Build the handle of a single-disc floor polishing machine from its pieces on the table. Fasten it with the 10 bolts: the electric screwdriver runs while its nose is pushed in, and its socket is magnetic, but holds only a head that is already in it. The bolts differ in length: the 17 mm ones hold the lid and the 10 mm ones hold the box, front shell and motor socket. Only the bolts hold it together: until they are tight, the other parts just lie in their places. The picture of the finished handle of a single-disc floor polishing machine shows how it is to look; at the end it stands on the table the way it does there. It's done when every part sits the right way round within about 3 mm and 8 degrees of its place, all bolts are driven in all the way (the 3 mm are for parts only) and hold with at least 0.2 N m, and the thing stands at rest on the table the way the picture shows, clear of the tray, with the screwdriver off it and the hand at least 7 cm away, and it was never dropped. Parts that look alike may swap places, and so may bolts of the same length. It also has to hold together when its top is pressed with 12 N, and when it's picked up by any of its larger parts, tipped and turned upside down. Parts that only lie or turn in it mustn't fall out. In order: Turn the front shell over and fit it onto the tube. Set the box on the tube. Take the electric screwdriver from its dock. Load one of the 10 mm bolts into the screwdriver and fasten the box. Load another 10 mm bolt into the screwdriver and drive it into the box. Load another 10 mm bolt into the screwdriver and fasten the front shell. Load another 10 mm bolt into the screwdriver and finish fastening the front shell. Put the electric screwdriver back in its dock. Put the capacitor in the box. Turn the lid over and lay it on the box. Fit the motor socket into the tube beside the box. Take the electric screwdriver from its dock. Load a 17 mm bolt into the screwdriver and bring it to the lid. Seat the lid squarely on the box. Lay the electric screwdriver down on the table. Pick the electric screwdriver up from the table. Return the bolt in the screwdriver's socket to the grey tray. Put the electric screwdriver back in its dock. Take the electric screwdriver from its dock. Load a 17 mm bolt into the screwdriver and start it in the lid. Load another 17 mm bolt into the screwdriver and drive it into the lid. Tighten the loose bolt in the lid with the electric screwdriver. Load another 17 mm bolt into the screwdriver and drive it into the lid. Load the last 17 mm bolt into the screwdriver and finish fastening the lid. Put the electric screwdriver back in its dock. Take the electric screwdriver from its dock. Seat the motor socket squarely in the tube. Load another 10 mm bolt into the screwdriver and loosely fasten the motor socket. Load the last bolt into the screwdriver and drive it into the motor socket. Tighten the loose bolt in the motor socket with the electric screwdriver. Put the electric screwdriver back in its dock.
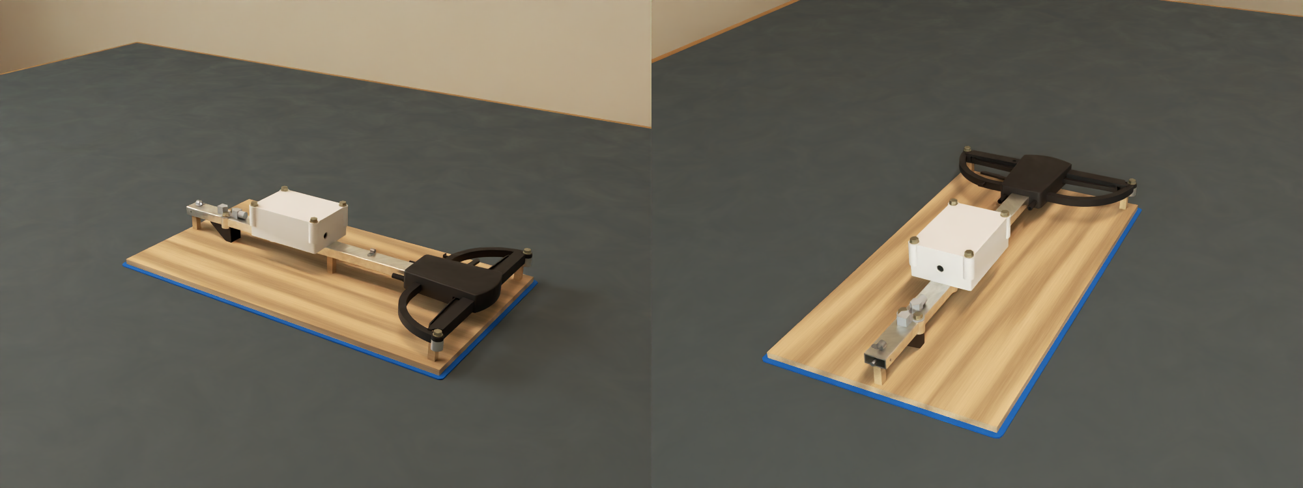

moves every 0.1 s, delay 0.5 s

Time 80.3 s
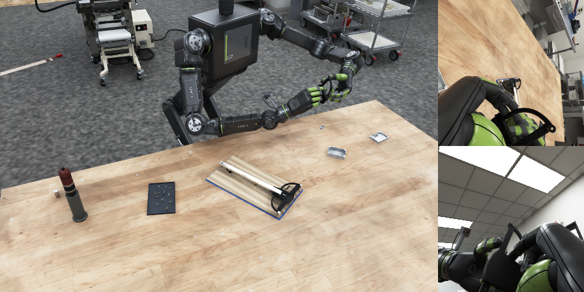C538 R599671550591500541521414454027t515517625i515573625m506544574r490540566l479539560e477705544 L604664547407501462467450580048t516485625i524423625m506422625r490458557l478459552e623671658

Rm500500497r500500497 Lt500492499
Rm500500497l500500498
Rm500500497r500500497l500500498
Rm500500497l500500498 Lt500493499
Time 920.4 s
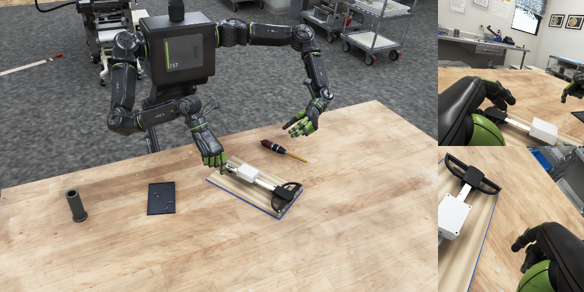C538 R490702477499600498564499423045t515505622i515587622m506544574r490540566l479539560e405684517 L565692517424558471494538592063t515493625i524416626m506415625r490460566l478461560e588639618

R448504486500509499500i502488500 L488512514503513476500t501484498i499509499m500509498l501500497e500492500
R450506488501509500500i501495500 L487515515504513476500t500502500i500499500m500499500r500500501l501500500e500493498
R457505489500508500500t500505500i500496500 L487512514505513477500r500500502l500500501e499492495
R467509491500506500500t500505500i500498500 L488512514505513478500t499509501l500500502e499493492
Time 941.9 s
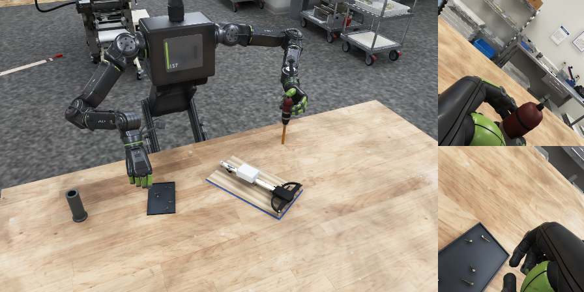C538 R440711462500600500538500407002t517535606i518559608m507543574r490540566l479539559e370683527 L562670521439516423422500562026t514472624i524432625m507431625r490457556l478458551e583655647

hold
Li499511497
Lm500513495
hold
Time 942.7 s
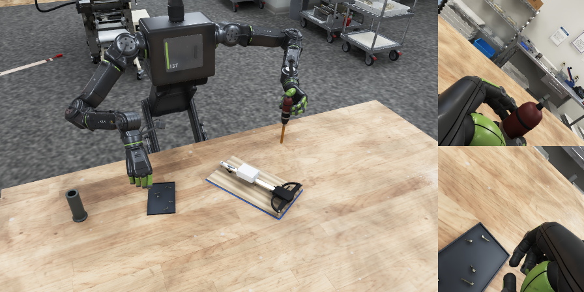C538 R440711462500600500538500407002t517535606i518559608m507543574r490540566l479539559e370683527 L562670520439516423422500562026t515473624i524432625m505432625r490457556l478458551e583655647

hold
hold
hold
hold
hold
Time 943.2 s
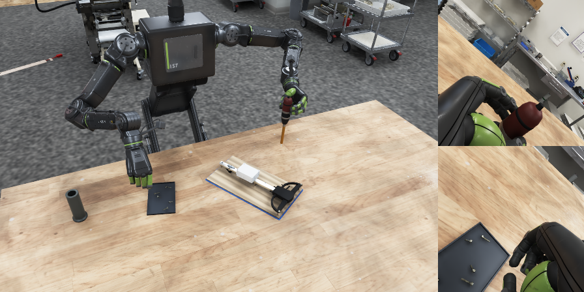C538 R440711462500600500538500407002t517535606i518559608m507543574r490540566l479539559e370683527 L562670520439516423422500562026t515473624i524432625m506432625r490457556l478458551e583655647

hold
hold
hold
hold
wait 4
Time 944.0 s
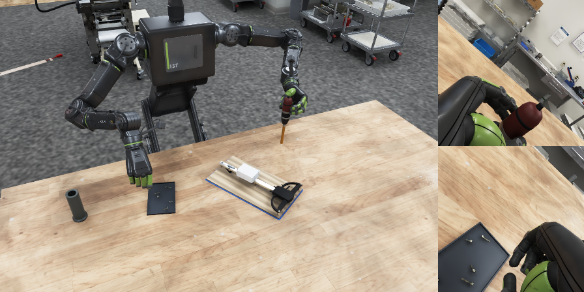C538 R440711462500600500538500407002t517535606i518559608m507543574r490540566l479539559e370683527 L562670520439516423422500562026t515473624i524432625m506432625r490457556l478458551e583655647

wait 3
Li498512496
hold
Lt504473490
hold
hold
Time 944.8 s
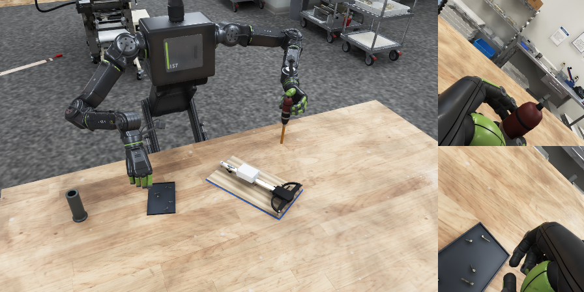C538 R440711462500600500538500407002t517535606i518559608m507543574r490540566l479539559e370683527 L562670520439516423422500562026t515473624i524432625m506432625r490457556l478458551e583655647

hold
hold
hold
hold
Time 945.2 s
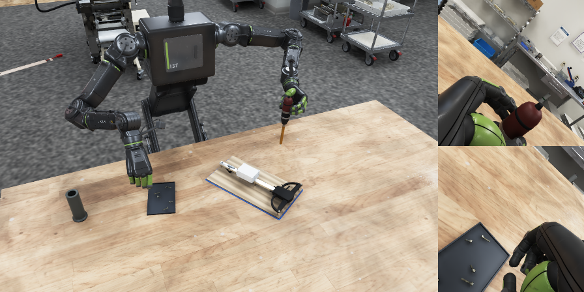C538 R440711462500600500538500407002t517535606i518559608m507543574r490540566l479539559e370683527 L562670520439516423422500562026t515473624i523432625m506432625r490457556l478458551e583655647

hold
hold
hold
hold
hold
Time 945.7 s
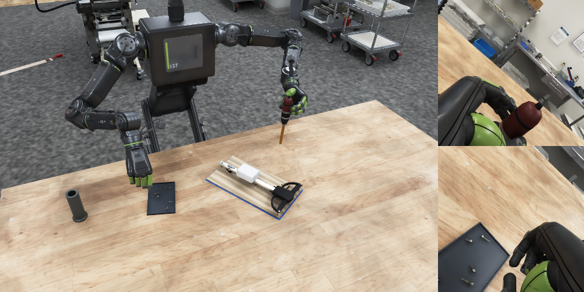C538 R440711462500600500538500407002t517535606i518559608m507543574r490540566l479539559e370683527 L562670520439516423422500562026t515473624i523432625m506432625r490457556l478458551e583655647

hold
hold
Li499512497
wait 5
Lt503474491
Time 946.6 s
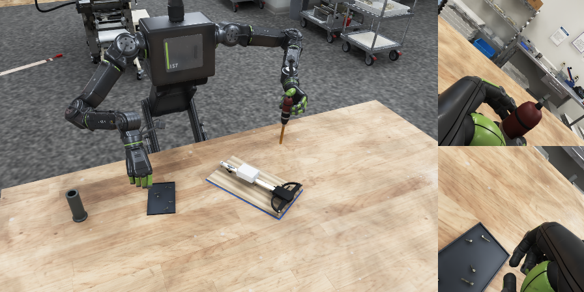C538 R440711462500600500538500407002t517535606i518559608m507543574r490540566l479539559e370683527 L562670520439516423422500562026t515472624i523432625m506432625r490457556l478458551e583655647

hold
hold
hold
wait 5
Lm500512496
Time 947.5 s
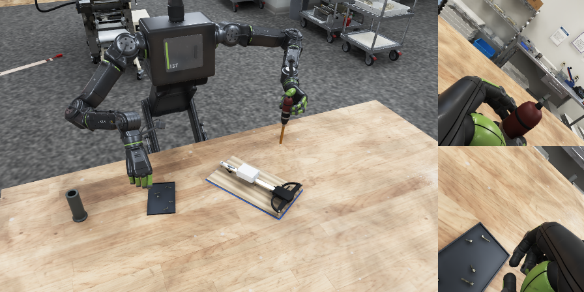C538 R440711462500600500538500407002t517535606i518559608m507543574r490540566l479539559e370683527 L562670520439516423422500562026t515472624i523432625m506432625r490457556l478458551e583655647

hold
hold
hold
hold
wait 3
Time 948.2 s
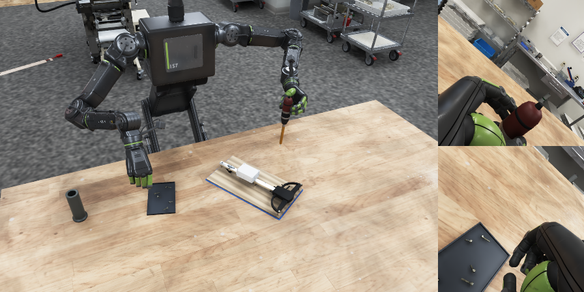C538 R440711462500600500538500407002t517535606i518559608m507543574r490540566l479539559e370683527 L562670520439516423422500562026t515472624i524432625m506431625r490457556l478458551e583655647

hold
hold
hold
hold
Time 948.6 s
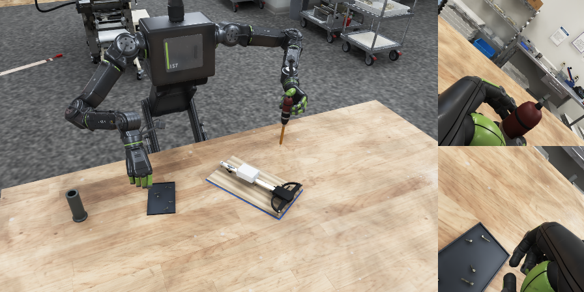C538 R440711462500600500538500407002t517535606i518559608m507543574r490540566l479539559e370683527 L562670520439516423422500562026t515472624i524432625m506431625r490457556l478458551e583655647

hold
hold
hold
hold
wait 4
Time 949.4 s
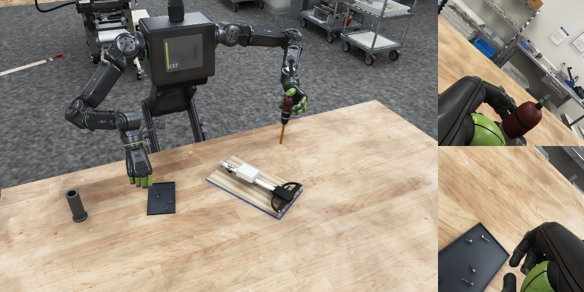C538 R440711462500600500538500407002t517535606i518559608m507543574r490540566l479539559e370683527 L562670520439516423422500562026t515472624i524432625m506431625r490457556l478458551e583655647

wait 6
L498497501
L494495501
L489492501500499500500e500502499
L482488501
L475485501500499500500e499508495
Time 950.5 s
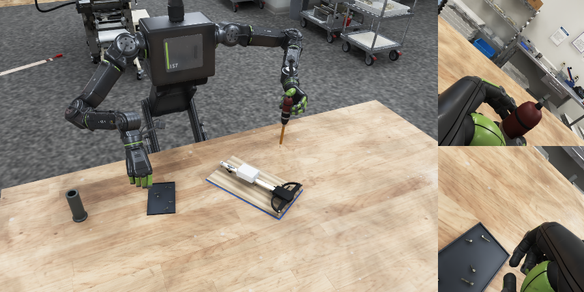C538 R440711462500600500538500407002t517535606i518559608m507543574r490540566l479539559e370683527 L562670520439516423422500562026t515472624i524432625m506431625r490457556l478458551e583655647

L470482500
L468483500499498500500e498517489
L467483500
L466485499499499500500
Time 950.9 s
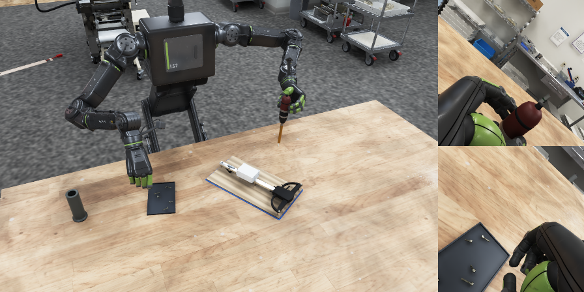C538 R440711462500600500538500407002t517535606i518559608m507543574r490540566l479539559e370683527 L557667520439516422421500561026t515472624i524432625m506431625r490457556l478458551e584655646

L462490496500499500500
L458493493500498500500
L456495491
L455496490500498500500e480538448
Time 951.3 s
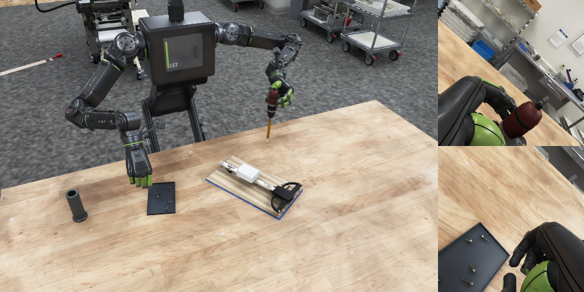C538 R440711462500600500538500407002t517535606i518559608m507543574r490540566l479539559e370682527 L543660520441516420420501559026t515472624i524432625m506431625r490457556l478458551e583662641

L454497490
L453498490499498500500
L455500488e463528449
L457501485500499500500
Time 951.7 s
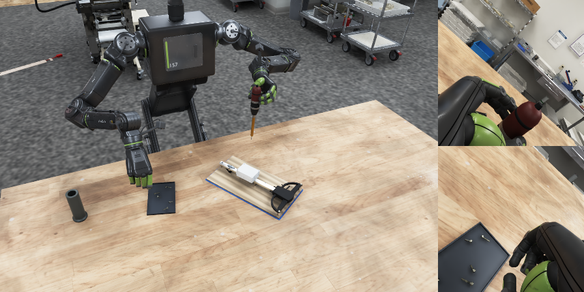C538 R440711462500600500538500407002t517535606i518559608m507543574r490540566l479539559e370682527 L528658517443516419418500558026t515472624i524432625m506431625r490457556l478458551e579677626

L460502481e463514458
L461503477
L463506476e465507469
L464507476
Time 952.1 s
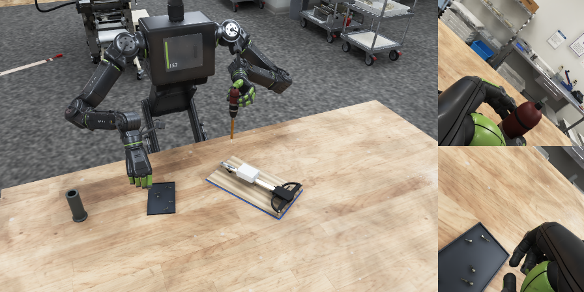C538 R439711462500600500538500407002t517535606i518559608m507543574r490540566l479539559e369682527 L506658511446515418417501555026t515472624i524432625m506431625r490457556l478458551e565691603

L466506475500500501500e470500473
L469507474501500502500m500513495e475495475
L477510472502500506500
L487512470504500510500e481499488
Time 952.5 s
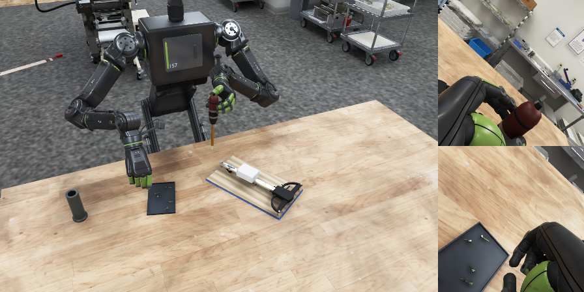C538 R439711462500600500538500407002t517535606i518559608m507543574r490540566l479539559e369682527 L491660501446516417416500555025t515472624i524432625m506431625r490457556l478458551e549697587

L496515469506500513500m499513495
L501516469507500515500
L503517468507500517500e488500493
L503517468507500517500
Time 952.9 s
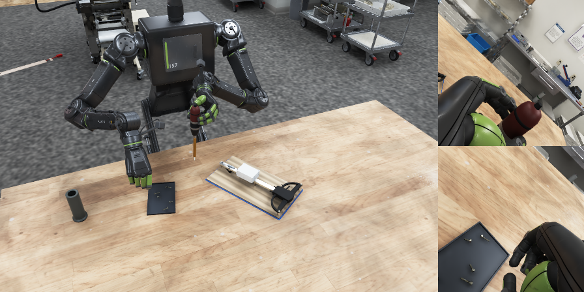C538 R439711462500600500538500407002t517535606i518559608m507543574r490540566l479539559e369682527 L478664489445515418416496555025t515472624i524432625m507431625r490457556l478458551e538696577

L505517471507500516500t504474491
L506517476507500516500
L508519482506499515500
L510520487506499514500
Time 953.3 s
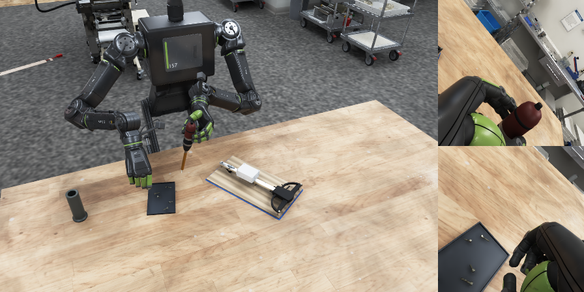C538 R439711462500600500538500407002t517535606i518559608m507543574r490540566l479539559e369682527 L476671475443511419420474554025t515472624i524432625m506431625r490457556l478458551e531697573

L510520489506500514500
L509519489506500514500
L508519490505500513500
L507518491505500512500t505474491
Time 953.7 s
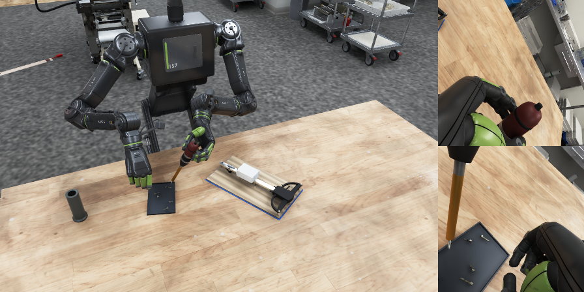C538 R439711462500600500538500407002t517535606i518559608m507543574r490540566l479539559e369682527 L478679464441505419428452550025t515472624i524432625m506431625r490457556l478458551e526697572

L506516493504500509500
L505513496502500505500i498513496
L503509499501500502500
L502504500
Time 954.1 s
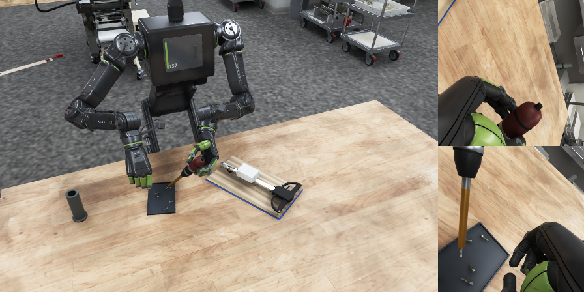C538 R439711462500600500538500407002t517535606i518559608m507543574r490540566l479539559e369682527 L482689458440499420441433544025t515472624i524432625m506431625r490457556l478458551e525698572

L501501501
hold
hold
hold
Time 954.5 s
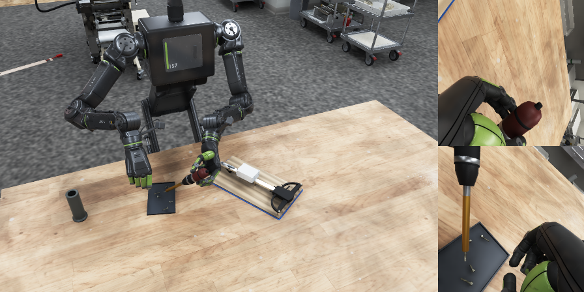C538 R439711462500600500538500407002t517535606i518559608m507543574r490540566l479539559e369682527 L483695456440498420446427542025t515472624i523432625m506431625r490457556l478458551e524699573

hold
hold
hold
hold
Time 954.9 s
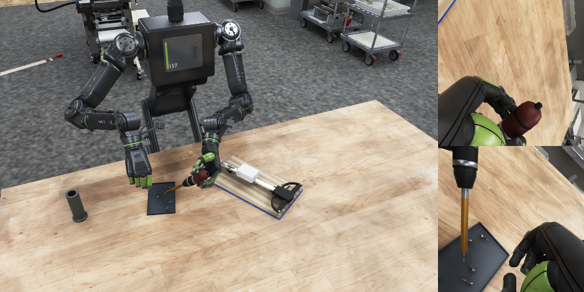C538 R439711462500600500538500407002t517535606i518559608m507543574r490540566l479539559e369682527 L483695456440498420446427542025t515472624i523432625m506431625r490457556l478458551e524699573

hold
hold
hold
hold
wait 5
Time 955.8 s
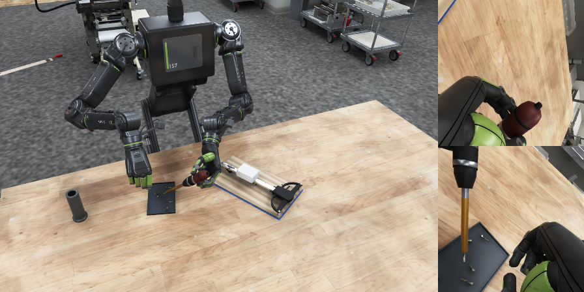C538 R439711462500600500538500407002t517535606i518559608m507543574r490540566l479539559e369682527 L483695456440498420446427542025t515472624i523432625m506431625r490457556l478458551e524699573

hold
hold
hold
hold
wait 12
